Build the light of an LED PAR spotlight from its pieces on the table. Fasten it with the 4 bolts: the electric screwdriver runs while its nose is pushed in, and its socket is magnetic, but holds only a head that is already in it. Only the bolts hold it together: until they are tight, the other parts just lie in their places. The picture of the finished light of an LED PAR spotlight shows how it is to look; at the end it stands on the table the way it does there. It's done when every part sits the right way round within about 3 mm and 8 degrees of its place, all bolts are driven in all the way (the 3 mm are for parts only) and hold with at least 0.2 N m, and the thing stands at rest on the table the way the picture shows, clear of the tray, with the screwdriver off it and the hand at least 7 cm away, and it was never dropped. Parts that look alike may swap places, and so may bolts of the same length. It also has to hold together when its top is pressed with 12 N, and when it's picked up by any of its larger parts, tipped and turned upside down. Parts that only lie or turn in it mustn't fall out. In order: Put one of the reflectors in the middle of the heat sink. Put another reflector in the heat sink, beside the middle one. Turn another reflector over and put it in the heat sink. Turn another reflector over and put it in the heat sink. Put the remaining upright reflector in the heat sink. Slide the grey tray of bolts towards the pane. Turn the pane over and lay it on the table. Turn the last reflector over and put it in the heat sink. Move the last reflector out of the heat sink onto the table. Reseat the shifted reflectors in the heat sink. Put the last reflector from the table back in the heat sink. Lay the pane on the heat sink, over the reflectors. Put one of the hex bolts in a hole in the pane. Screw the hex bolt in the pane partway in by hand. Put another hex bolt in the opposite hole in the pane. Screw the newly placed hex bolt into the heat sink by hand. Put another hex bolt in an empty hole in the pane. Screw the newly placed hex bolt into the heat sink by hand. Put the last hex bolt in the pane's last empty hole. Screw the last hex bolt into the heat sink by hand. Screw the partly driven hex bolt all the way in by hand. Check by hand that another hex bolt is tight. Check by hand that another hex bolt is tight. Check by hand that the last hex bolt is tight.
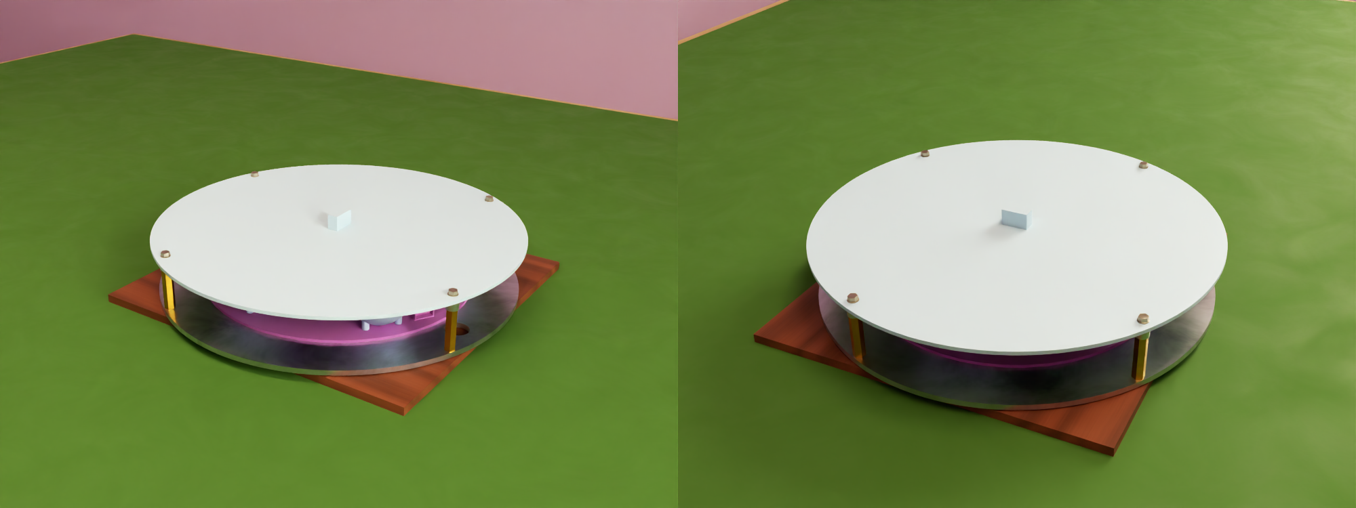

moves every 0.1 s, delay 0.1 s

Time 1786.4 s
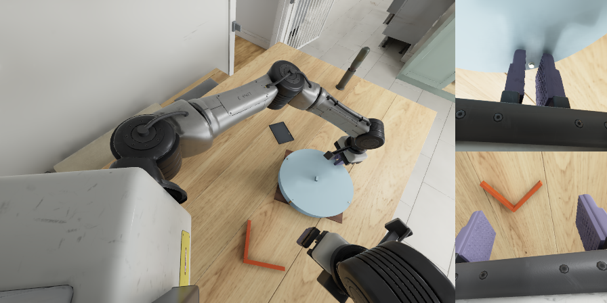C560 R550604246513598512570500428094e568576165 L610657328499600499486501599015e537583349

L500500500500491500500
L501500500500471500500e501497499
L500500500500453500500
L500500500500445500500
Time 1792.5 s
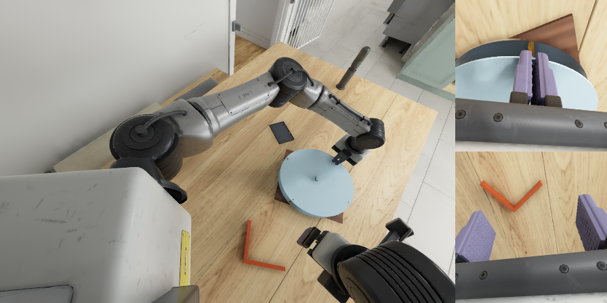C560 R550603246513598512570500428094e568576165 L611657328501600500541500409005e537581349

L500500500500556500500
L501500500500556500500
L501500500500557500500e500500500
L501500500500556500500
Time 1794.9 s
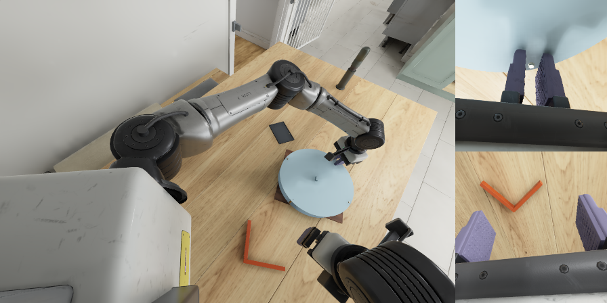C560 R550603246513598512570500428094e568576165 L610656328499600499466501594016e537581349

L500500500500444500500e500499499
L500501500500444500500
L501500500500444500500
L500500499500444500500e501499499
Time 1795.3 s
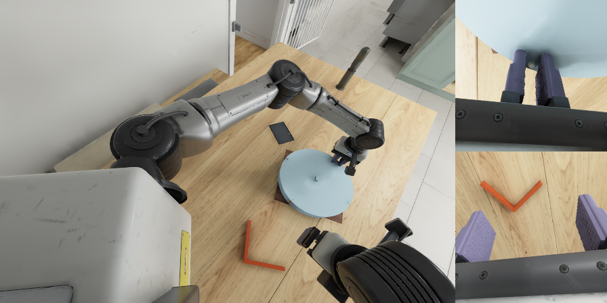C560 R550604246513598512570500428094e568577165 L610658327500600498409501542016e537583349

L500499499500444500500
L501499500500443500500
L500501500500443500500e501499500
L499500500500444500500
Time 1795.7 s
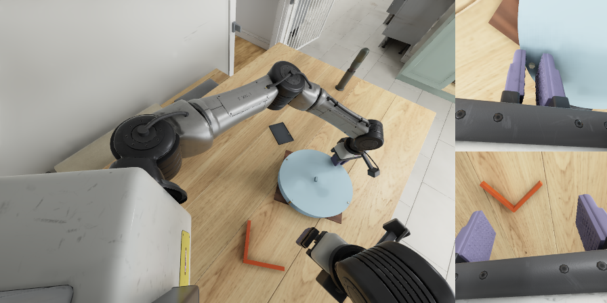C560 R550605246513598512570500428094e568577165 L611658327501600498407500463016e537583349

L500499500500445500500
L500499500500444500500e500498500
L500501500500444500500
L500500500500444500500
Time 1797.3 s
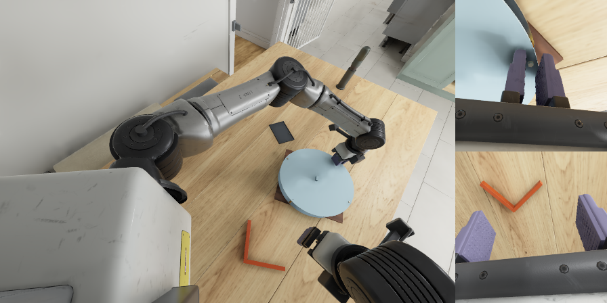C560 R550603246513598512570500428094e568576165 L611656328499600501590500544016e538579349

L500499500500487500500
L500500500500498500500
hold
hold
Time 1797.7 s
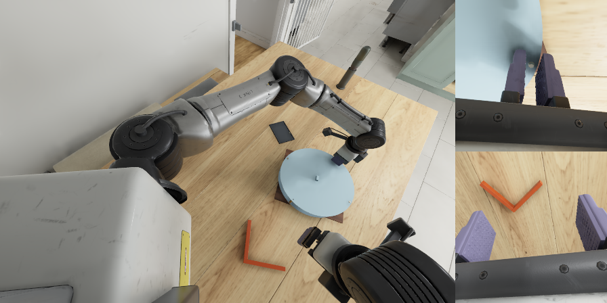C560 R550603246513598512570500428094e568575165 L611656328499600501579500561015e538579349

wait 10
L500500500500500500484
hold
hold
hold
hold
hold
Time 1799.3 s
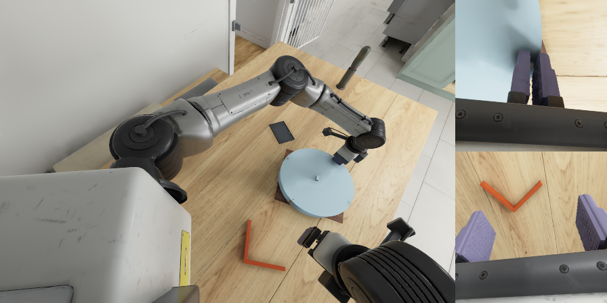C560 R550603246513598512570500428094e568575165 L611656328499600501579500561005e538579349

L500500500500501500500
L500500500500518500500
L500500500500539500500e500500499
L500500500500553500500
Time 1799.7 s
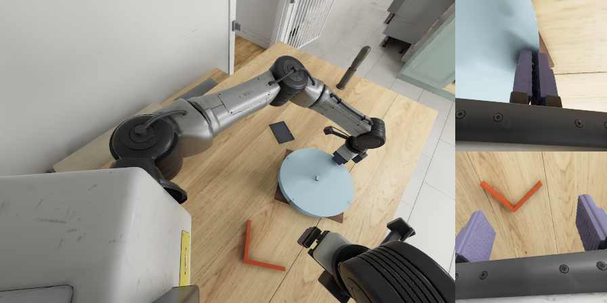C560 R550603246513598512570500428094e568576165 L611657328500600501592500538004e538580349

L501500500500556500500
L501500500500556500500e500500500
L501500500500556500500
L501500500500556500500
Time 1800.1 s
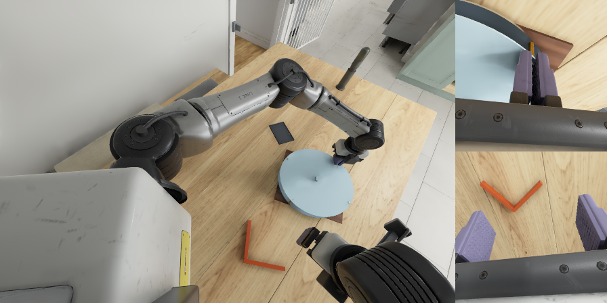C560 R550604246513598512570500428094e568576165 L611657328500600501592500460004e538580349

L501500500500556499500e500500500
L501500500500556499500
L501500500500556500500
L501499500500556500500
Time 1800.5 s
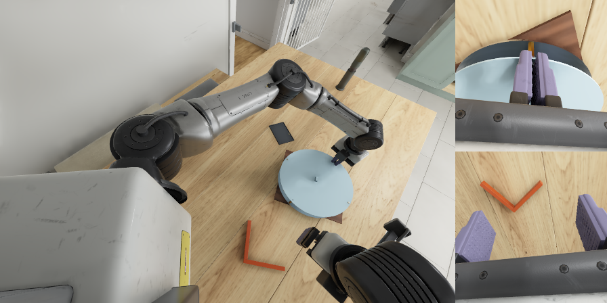C560 R550604246513598512570500428094e568577165 L611658328501600500535500406004e537582349

L502499500500557500500e500499500
L502499500500556499500
L502499500500556499500
L502499500500556499500e500499500
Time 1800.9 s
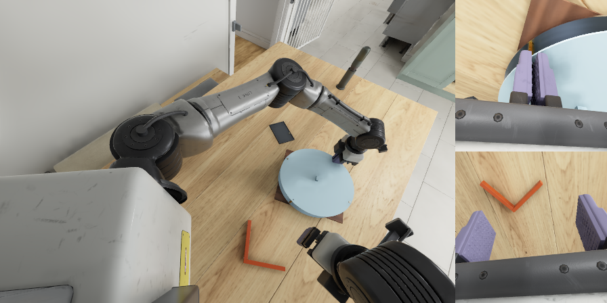C560 R550603246513598512570500428094e568576165 L611657328501600499457500410004e537581349

L501499500500557500500
L501499499499556499500
L501499499499556499500e499500501
L501499499499556499500
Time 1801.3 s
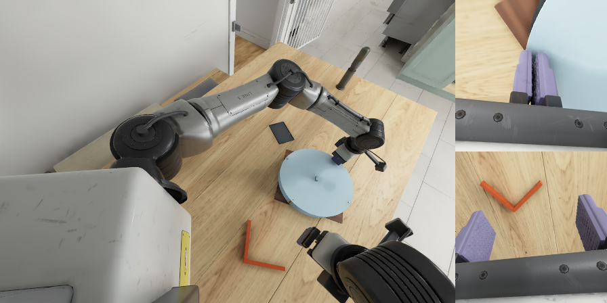C560 R550604246513598512570500428094e568576165 L611657327501600499405500468005e537582349

L501500499500557500500
L500500500500557500500e500500500
L501500500500557500500
L501500500500556500500
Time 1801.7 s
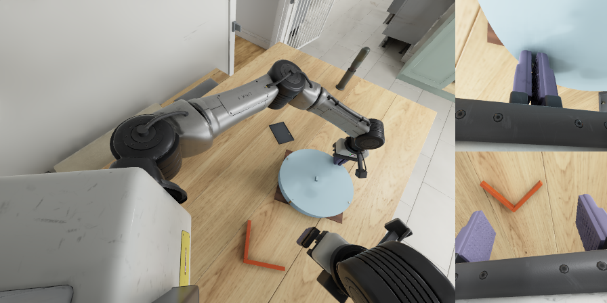C560 R550604246513598512570500428094e568576165 L610657327499600498412500548004e537582349

L500500500500556500500e500500500
L500500500500556499500
L500500500500555499515
L500500499500538500511
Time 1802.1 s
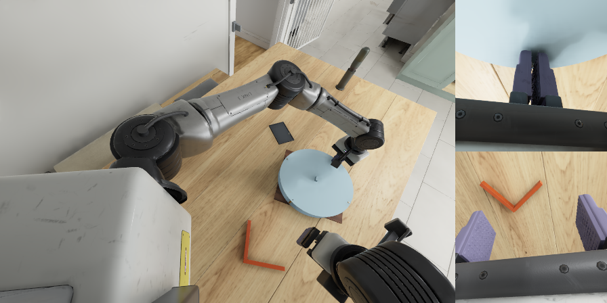C560 R550604246513598512570500428094e568576165 L610657328499600499472501596005e537583349

L500500500500517500500
hold
L500500501500499500500
L500500500500482500500e501497499
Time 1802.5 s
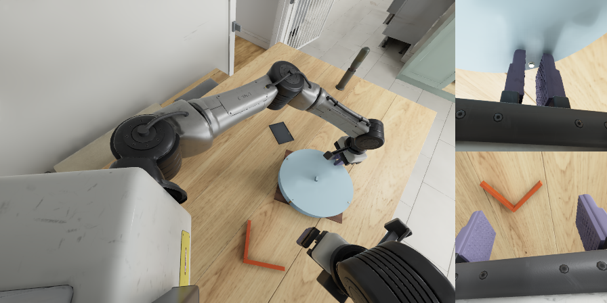C560 R550604246513598512570500428094e568576165 L610657328499600499486500599016e537583349

L500500499500460500500
L500500500500447500500
L500501500500444500500e501499500
L500500500500444500500
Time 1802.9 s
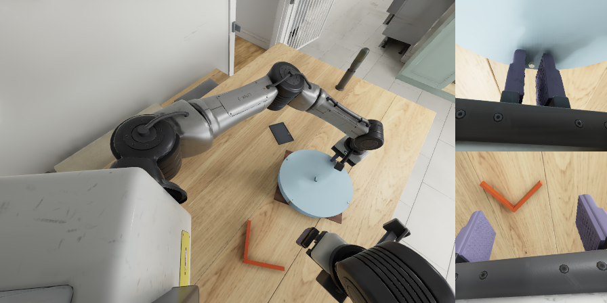C560 R550604246513598512570500428094e568576165 L610658328499600499429501570016e537583349

L500499500500444500500
L500499500500443500500e500499500
L500501500500444500500
L501500500500444500500
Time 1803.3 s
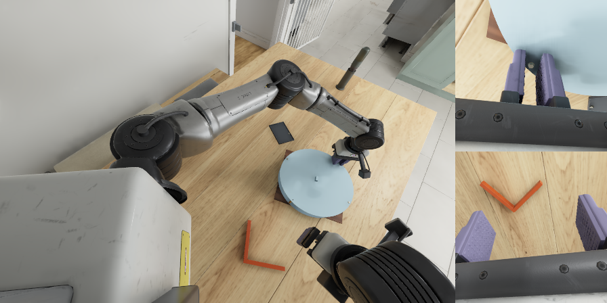C560 R550604246513598512570500428094e568576165 L611657327501600498400501497016e537582349

L500500500500443500500e500498500
L499499500500443500500
L500499500500444500500
L500501500500444500500e501499500
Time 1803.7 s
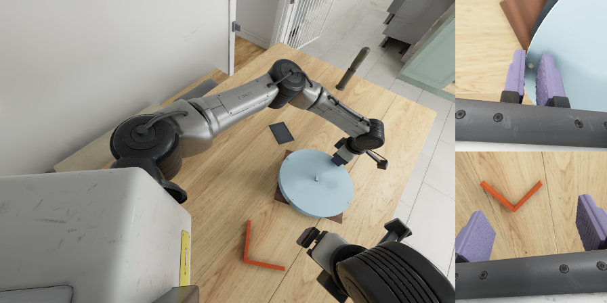C560 R550604246513598512570500428094e568576165 L611657327501600499433500425016e537582349

L500501499500444500500
L500500499500443500500
L500499500500443500500e500498499
L500500501500444500500
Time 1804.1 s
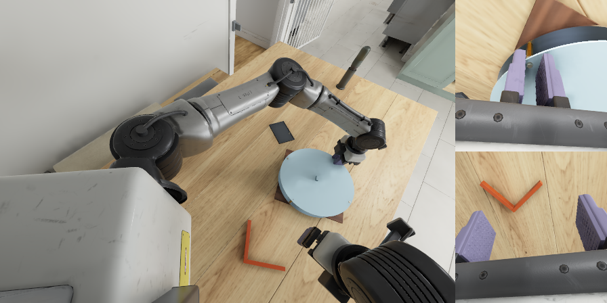C560 R550603246513598512570500428094e568576165 L611657328501600500508500400016e537581349

L500500500500444500500
L500501500500444500500e500499500
L499500500500444500500
L500499500500444499500
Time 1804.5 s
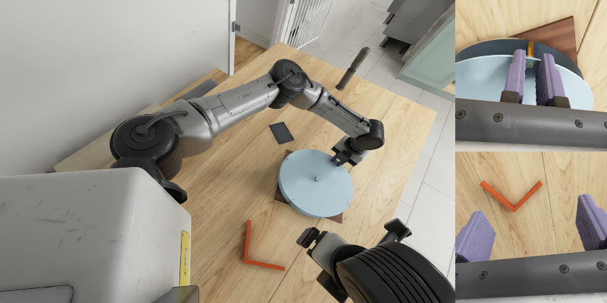C560 R550604246513598512570500428094e568576165 L611657328501600501577500437016e538581349

L500500500500444500500e500497500
L500500500500444500500
L501499500500443500500
L500500500500444500500e500499500
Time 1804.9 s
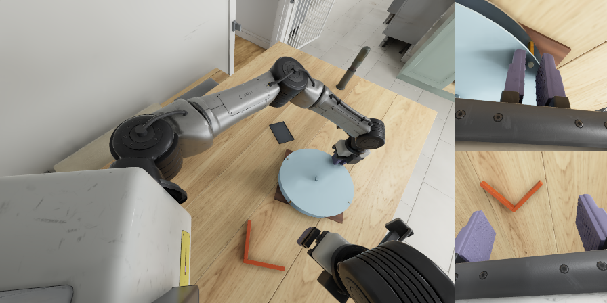C560 R550603246513598512570500428094e568576165 L611656328500600501599500512016e538580349

L500501500500445500500
L500500500500462500500
L500500500500483500500
hold
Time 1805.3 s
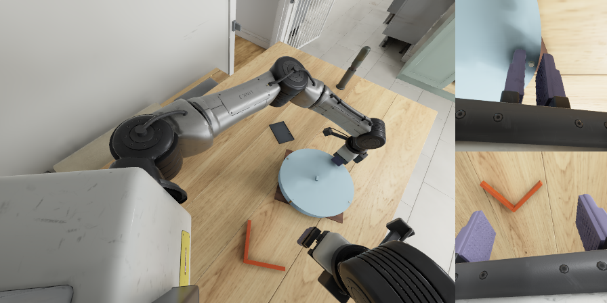C560 R550603246513598512570500428094e568576165 L611656328499600501579500561016e538580349

L500500500
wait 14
L499500500500500500484
hold
hold
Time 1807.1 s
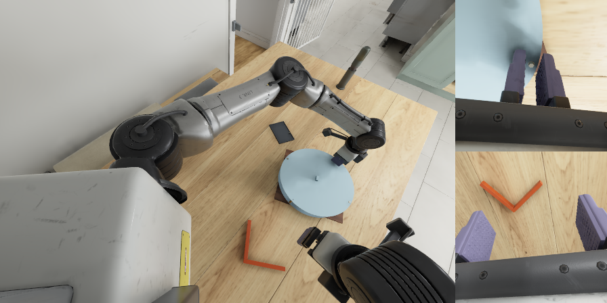C560 R550603246513598512570500428094e568576165 L610656328499600501579500561016e538580349

hold
hold
hold
L500501499
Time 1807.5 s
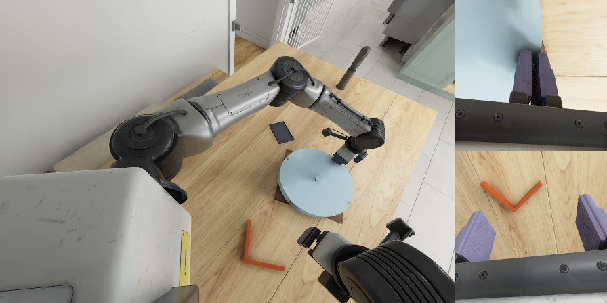C560 R550603246513598512570500428094e568576165 L610656328499600501579500561005e538580349

L499504499
L499506499
L498509500
L497511500
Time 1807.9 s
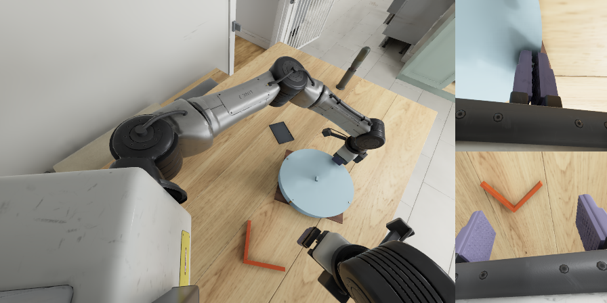C560 R550603246513598512570500428094e568576165 L610657328499600501579500561005e538580349

L497511499
hold
hold
hold
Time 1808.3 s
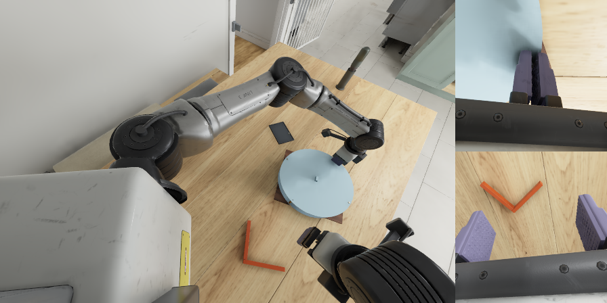C560 R550603246513598512570500428094e568576165 L610657328499600501579500561005e537580349

hold
hold
hold
hold
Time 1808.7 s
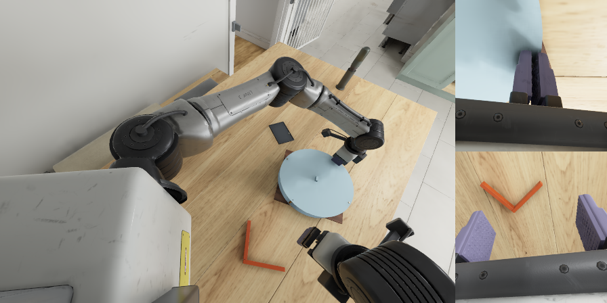C560 R550603246513598512570500428094e568576165 L610657328499600501579500561005e537580349

hold
hold
hold
hold
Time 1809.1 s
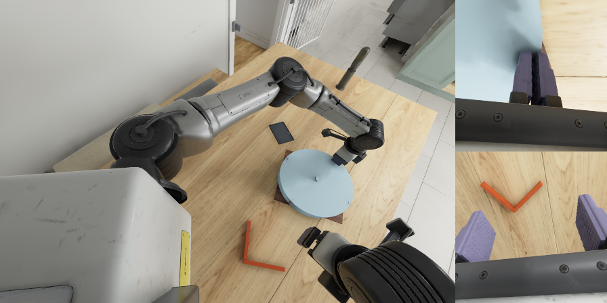C560 R550603246513598512570500428094e568576165 L610657328499600501579500561005e537580349

L497513499
L496516499
L496518498
L495521498
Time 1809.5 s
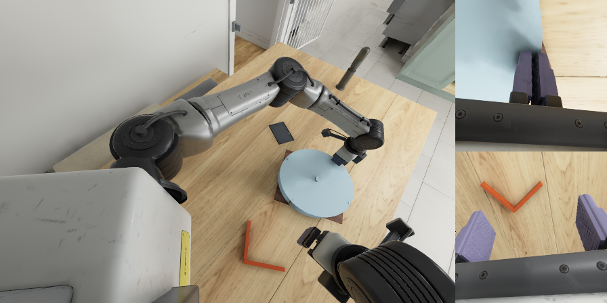C560 R550603246513598512570500428094e568576164 L610657328500600500579500561005e537580349

L495522498500513500500e502507496
L495522498500535500500
L495522498500550501500
L495522498500555501500
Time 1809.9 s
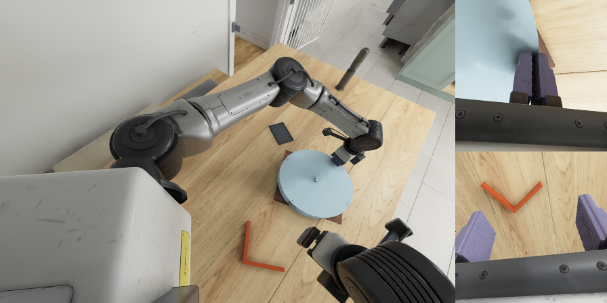C560 R550604246513598512570500428094e568576164 L610658328500600501594499535005e537581349

L495522499501556501500e501510497
L495522499501557500500
L495522500501557500500
L495521499500556500500e500510496
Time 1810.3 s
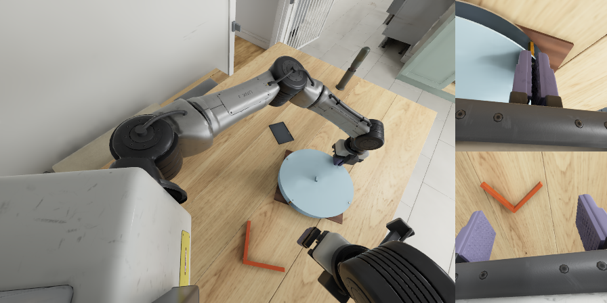C560 R550603246513598512570500428094e568575164 L611656328501600501591499459005e537580349

L496518499500543501500
L497513499500522501500
L498507499
L500502500
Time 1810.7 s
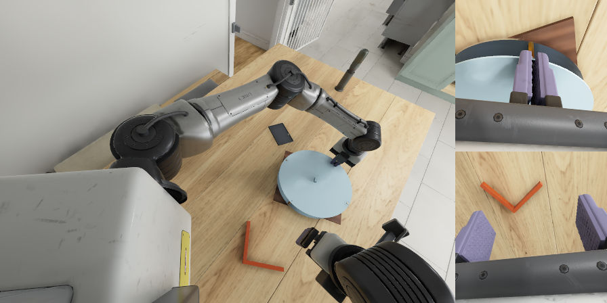C560 R550605246513598512570500428094e568577164 L611659328502600500562499421005e537582349

L501499500
L501499500500500500514
L501498500500500500511
hold
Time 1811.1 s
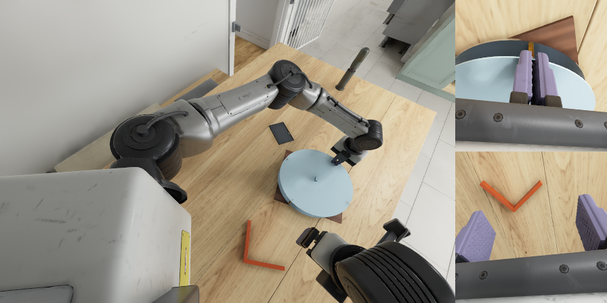C560 R550605246513598512570500428094e568577165 L611659328501600501562500421005e537582349

hold
hold
hold
hold
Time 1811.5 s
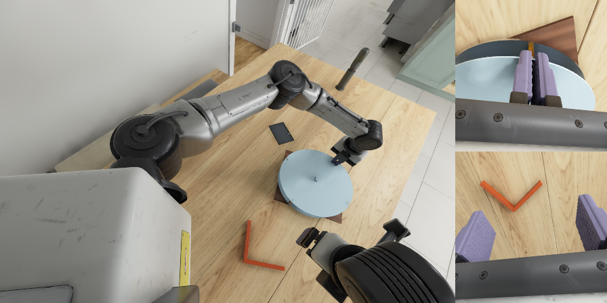C560 R550605246513598512570500428094e568577165 L611658328502600501562500421008e537582349

hold
hold
hold
hold
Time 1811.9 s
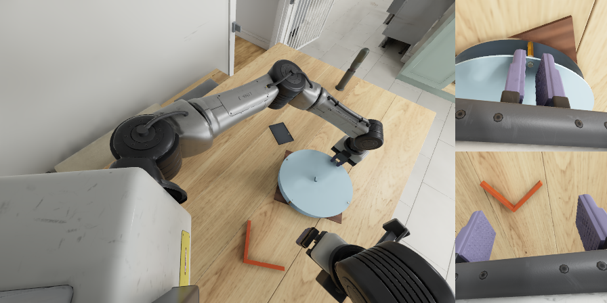C560 R550605246513598512570500428094e568577165 L611658328501600501562500421016e537582349

hold
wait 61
L500496500
L499487500
L495481507500495500500
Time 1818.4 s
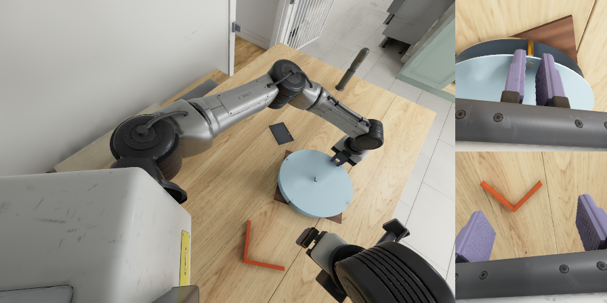C560 R550605246513598512570500428094e568577165 L611656328502600501561500421016e537581350

L486482520500486500500
L477487532500478500500
L472491537500473500500
L472494537500472501500e471492526
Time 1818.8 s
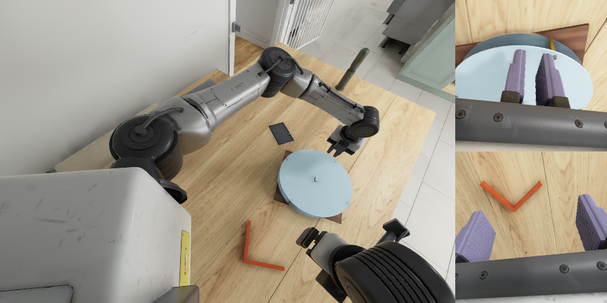C560 R550605246513598512570500428094e568577164 L603650339501600501581499441016e528577359

L472497538500471501500
L473504537500471500484
L473514535500471500500
L474522533500472500500
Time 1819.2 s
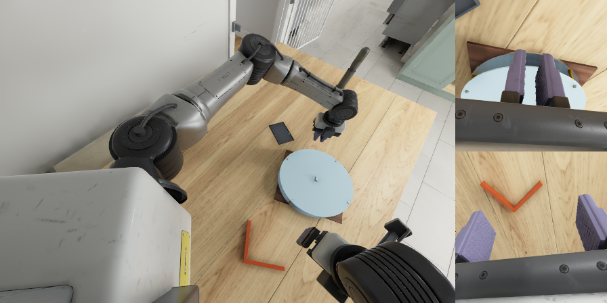C560 R550604246513598512570500428094e568576164 L592651354501600501598500479016e516576368

L475525534500472500500e480505511
L477523532500473500500
L480520528500476500500
L484518521500482500500
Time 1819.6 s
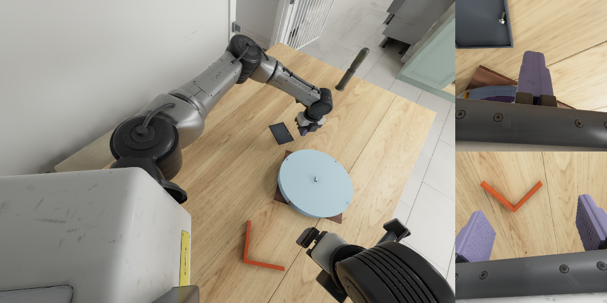C560 R550605246513598512570500428094e568577164 L582661368500600501599500517000e509579372

L489515514500488500500
L494512507500493500500
L497509503
L499507501
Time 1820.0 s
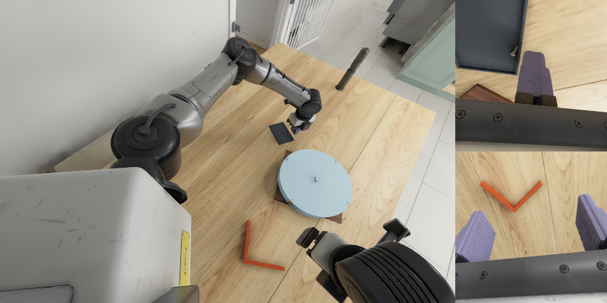C560 R550605246513598512570500428094e568577165 L578666372499600501596500529000e507581373

L499506500
L500505500
L500504500
L500503500
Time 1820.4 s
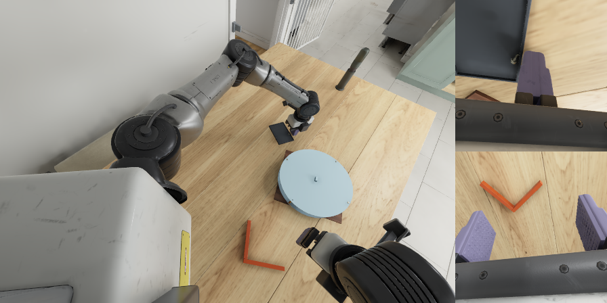C560 R550605246513598512570500428094e568577165 L578668372499600501596500529000e507582373

hold
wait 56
L500501500
L499501499
L497501498
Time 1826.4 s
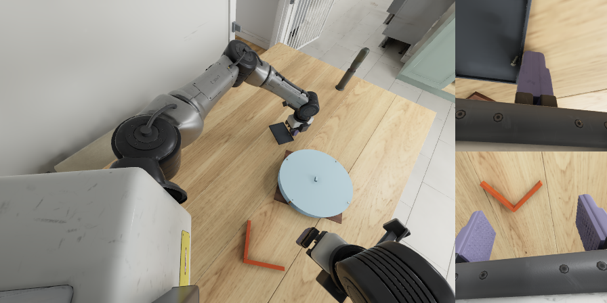C560 R550605246513598512570500428094e568577165 L578669372499600501596500529000e507582373

L495500498
L494500499
L494500499
L494500498
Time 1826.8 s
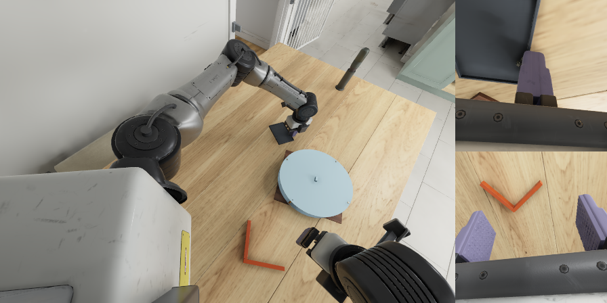C560 R550605246513598512570500428094e568577165 L576669371500600501596500529000e505582373

L494500498
L495500499
L496497499
L498491498
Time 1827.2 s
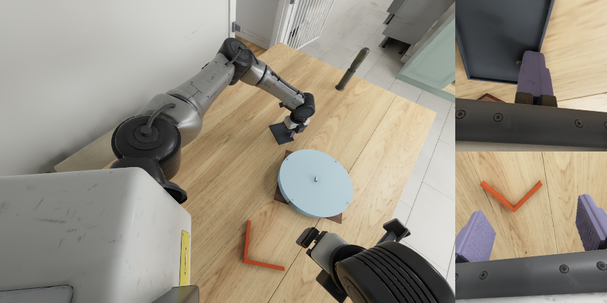C560 R550605246513598512570500428094e568577165 L574669370499600501596500529000e503581374

L499486497
L498487495
L498491494500499500540
L498494494500499500540
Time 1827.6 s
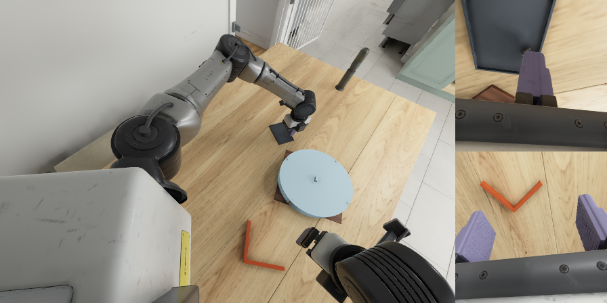C560 R550605246513598512570500428094e568577164 L573664369500600501596500529000e501579376

L499495496500500500540
L499496498500500500540
L499497498500500500540
L500497498500500500537
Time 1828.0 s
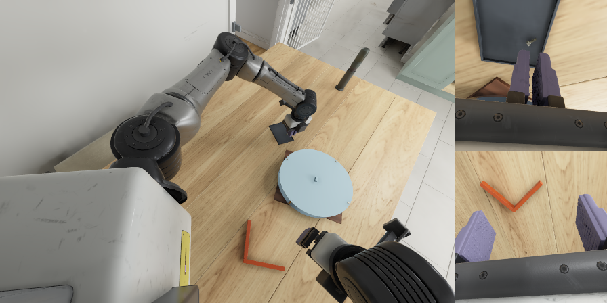C560 R550605246513598512570500428094e568577165 L573662367500600501596500530017e500578376

L500498498
hold
hold
hold
